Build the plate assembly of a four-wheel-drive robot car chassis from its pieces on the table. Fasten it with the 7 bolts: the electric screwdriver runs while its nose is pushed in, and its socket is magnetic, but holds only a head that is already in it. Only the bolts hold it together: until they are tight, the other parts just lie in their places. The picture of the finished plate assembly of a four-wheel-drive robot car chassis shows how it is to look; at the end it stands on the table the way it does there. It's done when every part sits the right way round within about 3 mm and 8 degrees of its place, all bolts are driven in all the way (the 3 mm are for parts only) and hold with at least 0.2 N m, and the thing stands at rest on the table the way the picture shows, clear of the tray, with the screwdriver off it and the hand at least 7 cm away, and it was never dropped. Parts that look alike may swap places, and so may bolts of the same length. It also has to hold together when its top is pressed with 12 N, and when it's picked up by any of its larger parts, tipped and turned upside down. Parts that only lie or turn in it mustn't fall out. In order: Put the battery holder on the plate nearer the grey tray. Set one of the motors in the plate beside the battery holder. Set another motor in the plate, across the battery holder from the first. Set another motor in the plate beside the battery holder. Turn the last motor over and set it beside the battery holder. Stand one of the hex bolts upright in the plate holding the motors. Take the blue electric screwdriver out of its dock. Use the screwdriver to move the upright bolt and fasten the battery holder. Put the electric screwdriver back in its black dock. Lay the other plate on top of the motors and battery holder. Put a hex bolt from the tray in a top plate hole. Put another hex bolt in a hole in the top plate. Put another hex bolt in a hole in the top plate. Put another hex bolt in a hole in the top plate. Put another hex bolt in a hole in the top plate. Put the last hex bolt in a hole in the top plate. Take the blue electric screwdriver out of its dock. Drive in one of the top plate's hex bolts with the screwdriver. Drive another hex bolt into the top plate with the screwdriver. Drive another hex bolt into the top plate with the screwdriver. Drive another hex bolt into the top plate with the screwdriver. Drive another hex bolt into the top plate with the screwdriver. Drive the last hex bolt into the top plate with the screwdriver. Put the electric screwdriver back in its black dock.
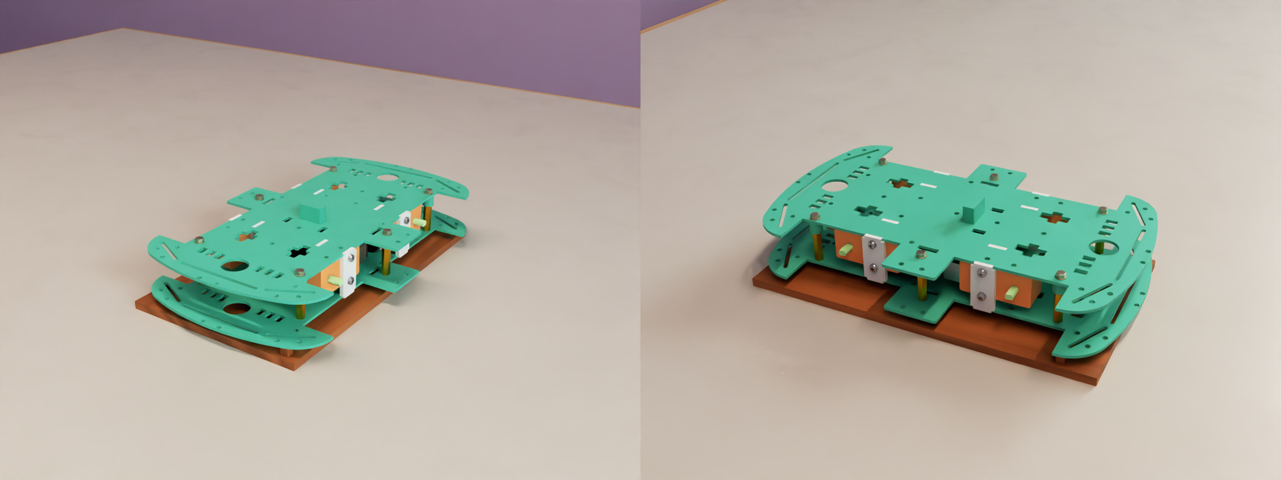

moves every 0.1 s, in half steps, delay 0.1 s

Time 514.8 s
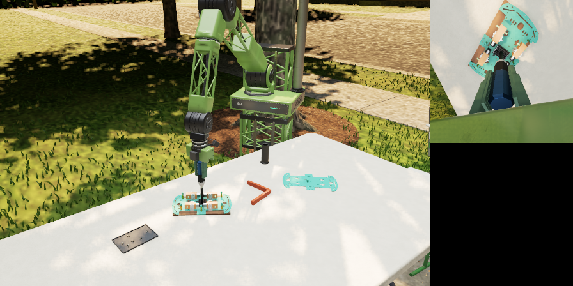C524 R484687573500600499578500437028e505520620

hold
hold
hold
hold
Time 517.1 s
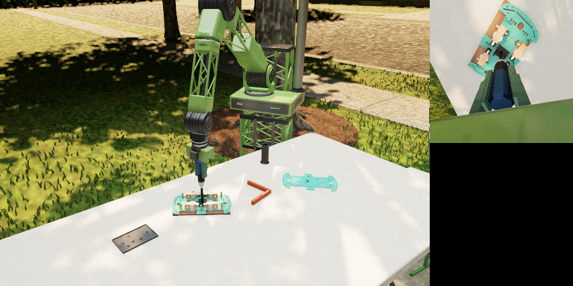C524 R484687573500600499578500437028e505520620

hold
hold
hold
hold
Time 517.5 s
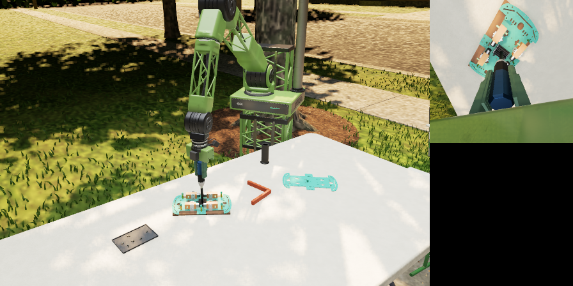C524 R484687573500600499578500437028e505520620

hold
hold
hold
hold
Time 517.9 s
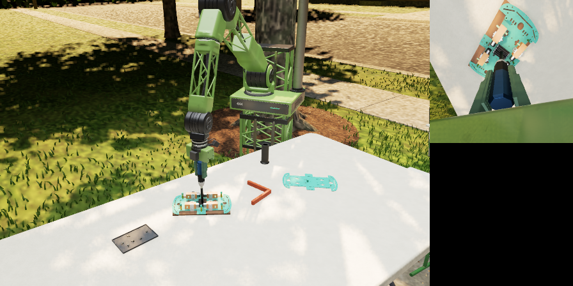C524 R484687573500600499578500437028e505520620

hold
hold
hold
hold
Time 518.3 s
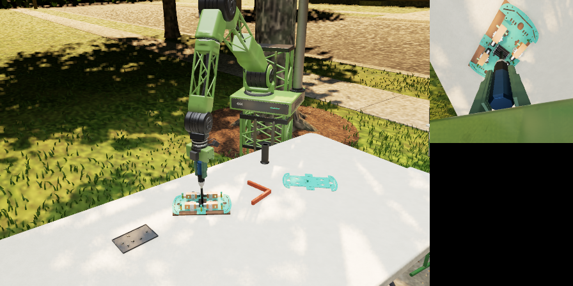C524 R484687573500600499578500437028e505520620

hold
hold
hold
hold
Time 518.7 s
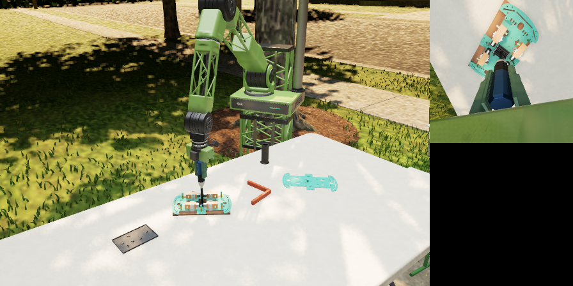C524 R484687573500600499578500437028e505520620

hold
hold
hold
hold
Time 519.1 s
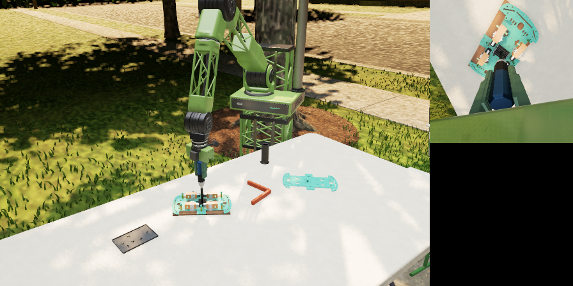C524 R484687573500600499578500437028e505520620

hold
hold
hold
hold
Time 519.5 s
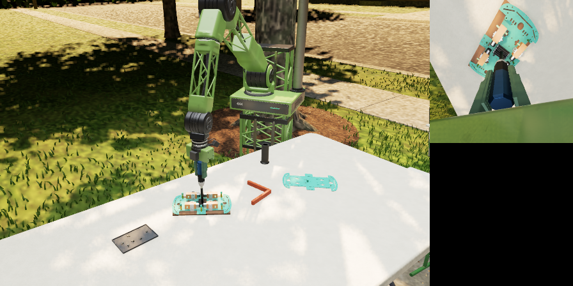C524 R484687573500600499578500437028e505520620

hold
hold
hold
hold
